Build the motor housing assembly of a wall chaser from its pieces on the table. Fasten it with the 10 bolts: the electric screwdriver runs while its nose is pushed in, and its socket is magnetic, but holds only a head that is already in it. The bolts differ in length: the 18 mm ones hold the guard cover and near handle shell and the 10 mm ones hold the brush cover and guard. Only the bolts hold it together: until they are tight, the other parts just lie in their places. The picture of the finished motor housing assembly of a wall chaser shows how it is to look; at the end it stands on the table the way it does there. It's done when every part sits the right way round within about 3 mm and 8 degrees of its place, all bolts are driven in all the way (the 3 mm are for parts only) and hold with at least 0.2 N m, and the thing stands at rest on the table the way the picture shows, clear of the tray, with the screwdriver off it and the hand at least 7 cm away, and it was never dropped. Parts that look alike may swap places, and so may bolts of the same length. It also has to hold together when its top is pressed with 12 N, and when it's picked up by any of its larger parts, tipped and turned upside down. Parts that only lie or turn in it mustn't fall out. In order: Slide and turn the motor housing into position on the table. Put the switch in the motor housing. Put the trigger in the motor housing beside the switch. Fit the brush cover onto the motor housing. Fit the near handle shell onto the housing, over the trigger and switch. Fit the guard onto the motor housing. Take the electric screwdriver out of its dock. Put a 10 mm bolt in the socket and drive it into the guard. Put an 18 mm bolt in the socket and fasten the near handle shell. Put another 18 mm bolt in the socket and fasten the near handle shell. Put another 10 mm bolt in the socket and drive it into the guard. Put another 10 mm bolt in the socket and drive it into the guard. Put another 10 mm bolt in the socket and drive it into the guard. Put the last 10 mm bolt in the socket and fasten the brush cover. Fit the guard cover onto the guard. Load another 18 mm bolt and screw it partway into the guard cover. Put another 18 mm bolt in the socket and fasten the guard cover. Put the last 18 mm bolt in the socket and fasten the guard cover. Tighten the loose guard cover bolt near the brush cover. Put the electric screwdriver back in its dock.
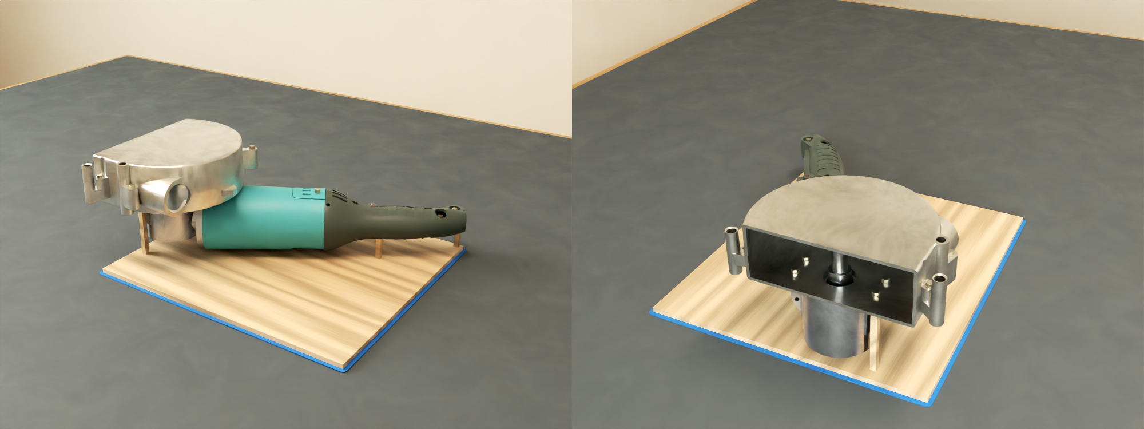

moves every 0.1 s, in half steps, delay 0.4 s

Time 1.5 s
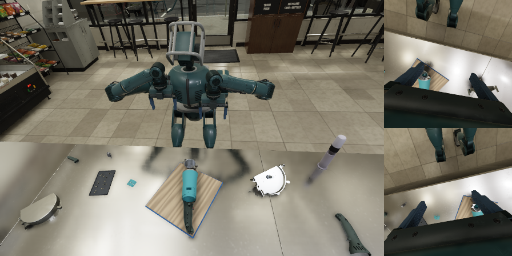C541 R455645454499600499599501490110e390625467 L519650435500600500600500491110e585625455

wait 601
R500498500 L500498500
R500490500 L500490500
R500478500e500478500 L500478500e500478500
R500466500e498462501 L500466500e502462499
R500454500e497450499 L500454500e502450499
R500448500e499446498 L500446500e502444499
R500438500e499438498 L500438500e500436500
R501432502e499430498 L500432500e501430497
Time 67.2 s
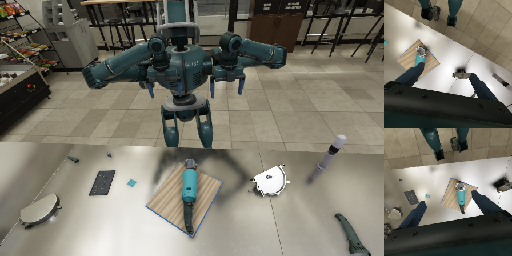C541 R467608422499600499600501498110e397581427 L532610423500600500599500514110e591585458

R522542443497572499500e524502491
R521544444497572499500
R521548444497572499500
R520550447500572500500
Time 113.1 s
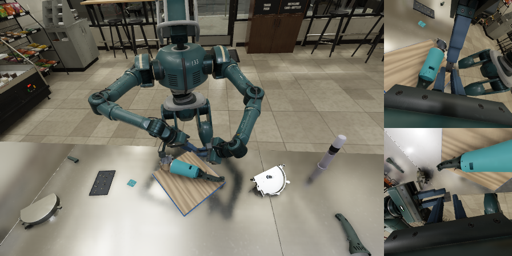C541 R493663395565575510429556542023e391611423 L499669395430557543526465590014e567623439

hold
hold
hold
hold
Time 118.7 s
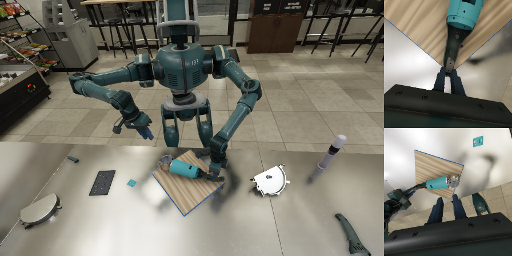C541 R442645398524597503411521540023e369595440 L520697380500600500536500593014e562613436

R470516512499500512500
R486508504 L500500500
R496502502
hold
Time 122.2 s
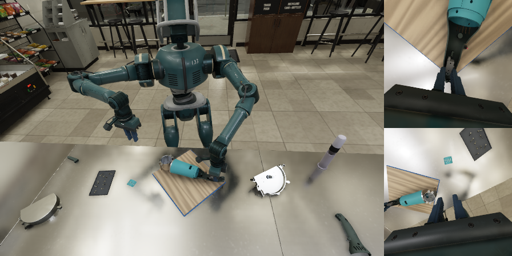C541 R422653405501600500408500539023e362598449 L520703380500600500536500593014e560617435

hold
hold
hold
hold
hold
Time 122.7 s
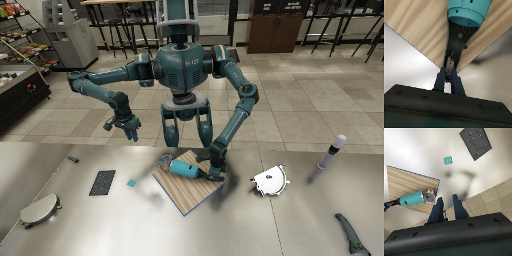C541 R422653405501600500408500539023e362597449 L520703380500600500536500593014e560618436

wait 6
L500502500
L500504500
L500506500
L500506500
hold
L500504500
hold
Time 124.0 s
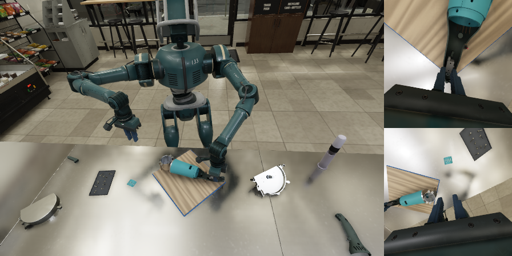C541 R422653405501600500408500539023e362597449 L520704380500600500536500593014e560618436

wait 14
L500504500500500500515
L500504500500500500506
hold
hold
hold
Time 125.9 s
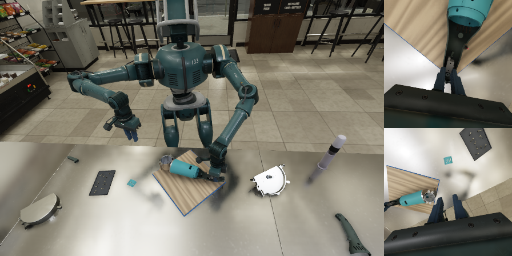C541 R422653405501600500408500539023e362597449 L520704380500600500536500593014e560619436

hold
hold
hold
hold
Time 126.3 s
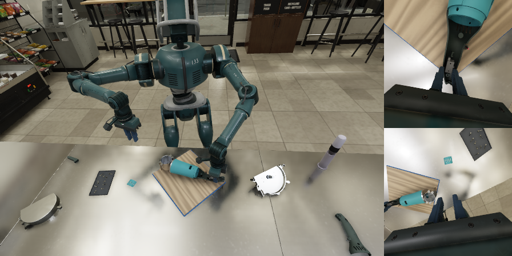C541 R422653405501600500408500539023e362597449 L520704380500600500536500593020e560619436

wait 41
R496500500500502500500 L500498500
R486502502500506500500 L500492500
R468504508500512500504 L500482500
R445506514500520500500 L500470500
R422508518500528500500 L502454504
R406510521502536499500 L506434508
R396512523502540499500 L510420513
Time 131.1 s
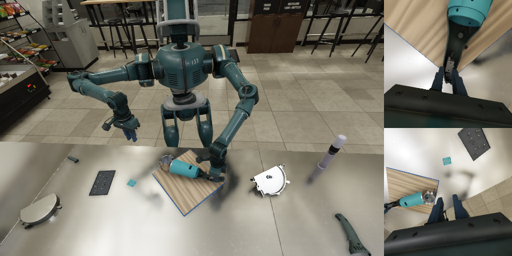C541 R420653405501600500409500542023e361598450 L520703380500600500536500593020e560619436

R391512521501540502500 L520410519
R394512518501540502500 L529406529
R396512517501540502500 L540408539
R396516519501540502504 L548418548
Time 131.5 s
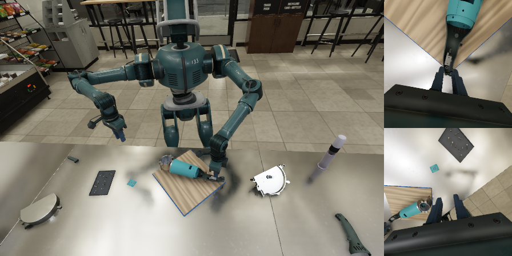C541 R403655409501600501421501561027e354602462 L521692381500600500536500593020e564613436

R395520520500542500500 L557428557
R395524520500542500500e496522553 L562440564
R394526522501540502500 L568450566e571468564
R395526522501540502500e500518538 L573458568
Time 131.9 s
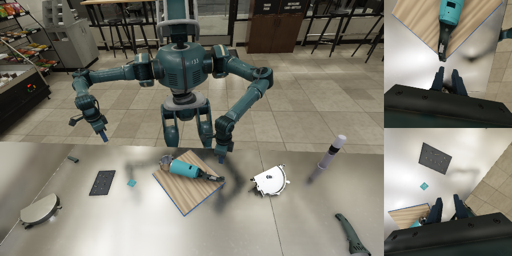C541 R381657413501600501442500581027e349607478 L527673388500600499536501593020e574601441

R398528523501540502500 L576466571
R396534523501542502500 L578474574e565494585
R398536523501540502500 L577476572
R400544522500540500504e501506506 L572484570
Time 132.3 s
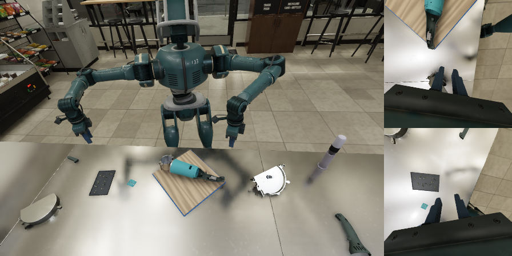C541 R359662417501600501469500595031e347611490 L541660401500600499536501593020e590593453

R402550521500540500500 L562490559
R407556518501540502500 L549492544
R416562519501538502500 L532494527
R428568515501534502500 L517496514
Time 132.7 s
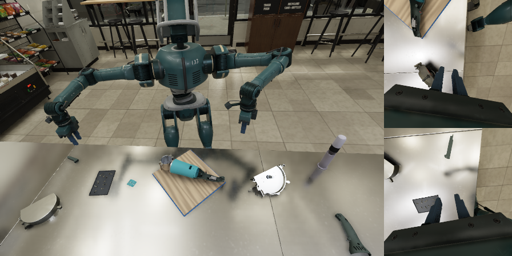C541 R337670422502600501498499600031e347612495 L556655416500600499536501593020e604591471

R440576514501526502500 L508498507
R456578509501518502500
R469572505498508501503 L500500500503500501500
R481562502498502501500
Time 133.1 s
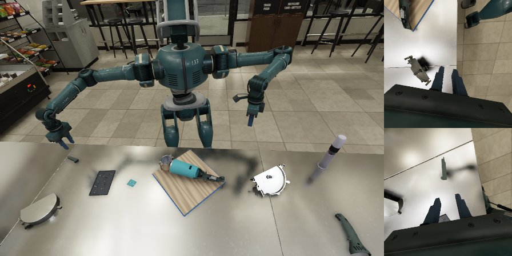C541 R318682426502600501527498596035e347613492 L565653425500600499536501593020e610594484

R489556501499500503495
R496548500
R500540500
R500530500
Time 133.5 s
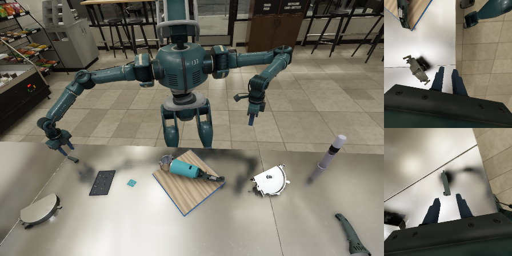C541 R310698428502600501537498593038e348611483 L566653425500600501536500593020e611595485

R501518497
R500510500
hold
hold
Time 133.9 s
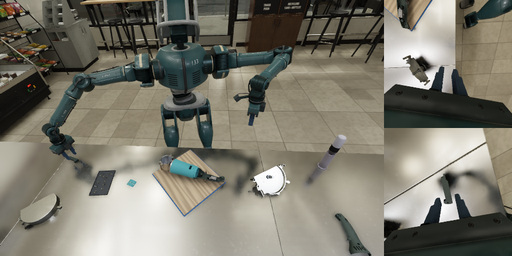C541 R309707428501600501537498593033e349611475 L566653425500600501536499593020e611595485

hold
hold
hold
hold
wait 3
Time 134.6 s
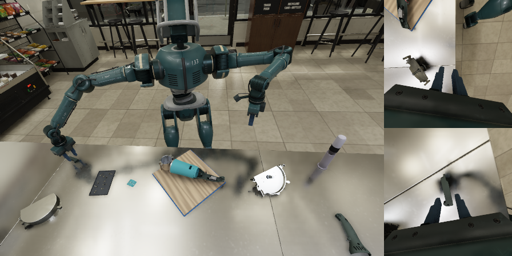C541 R309709428501600501537499593033e350612473 L566653425500600501536499593020e611595485

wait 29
R500504500
R498510501
R498516501
R498516501
R498514501
R498510501
hold
hold
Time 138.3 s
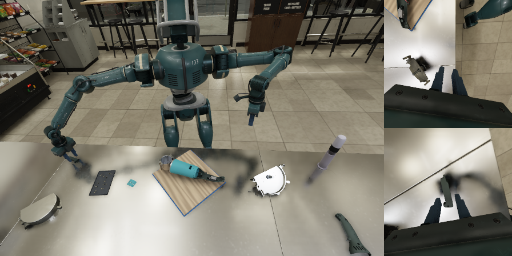C541 R309711428501600501537499593033e351613471 L566653425500600501536499593020e611595485

R500500500500500500467
hold
hold
hold
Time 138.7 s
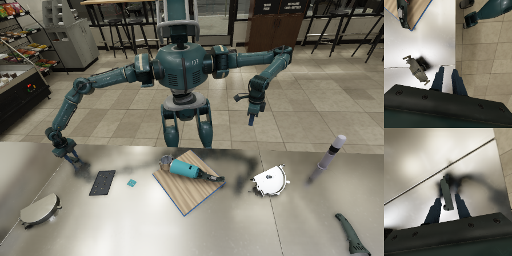C541 R308713428501600501537499593033e351614469 L566653425500600501536499593020e611595485

hold
hold
hold
hold
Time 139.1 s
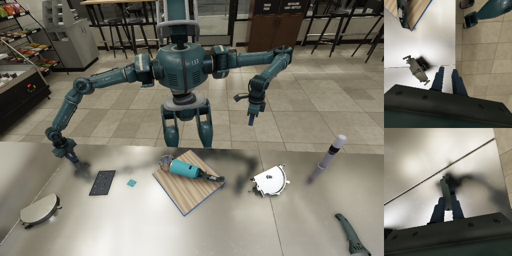C541 R308713428501600501537499593017e351614469 L566653425500600501536499593020e611595485

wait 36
R500496500
R501492502e495500513
R503482501
R506472499
R518462496499500498500
R534456493
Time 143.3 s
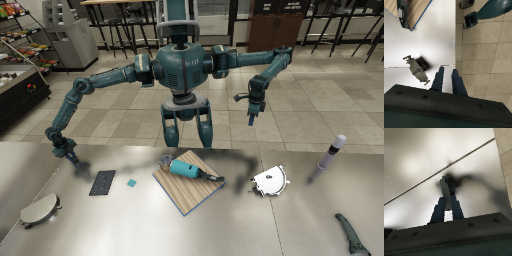C541 R308713428501600501537499593016e351614469 L566653425500600501536499593020e611595485

R553454487500496500500e490484551
R572458480500488500500
R589466479500476500500
R602474482502466499500
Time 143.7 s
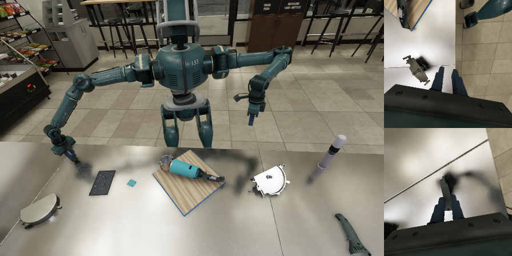C541 R310708428501600501537499593016e349612476 L566653425500600501536499593020e611595485

R604478483499456498500
R604484483499448498500
R604486481499444498500
R605484478499442498500
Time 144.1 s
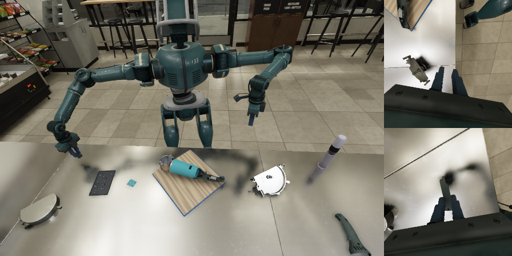C541 R324699425501600501528499596016e348610486 L566653425500600501536499593020e611594485

R605484478499442498500
R606486478499442498500
R606490478502442499500
R606490478500442500500
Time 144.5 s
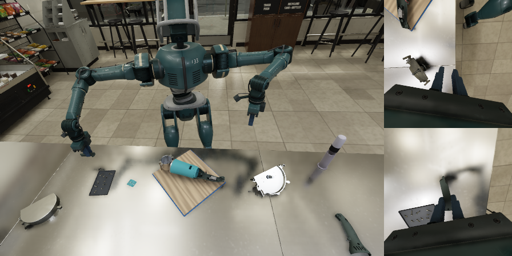C541 R346695421501600501493499600016e347609489 L566653425500600501536499593020e611594485

R607490479499444498500e510508449
R609490479499444498500
R609492479500444500500
R608494477500442500500
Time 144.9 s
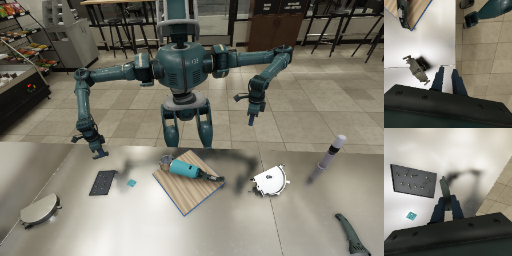C541 R369692416501600501452499588016e348609482 L566653425500600501536499593020e611594485

R606494476499442498500
R605492478499442498500
R607492479499442498500
R607494479499442498500
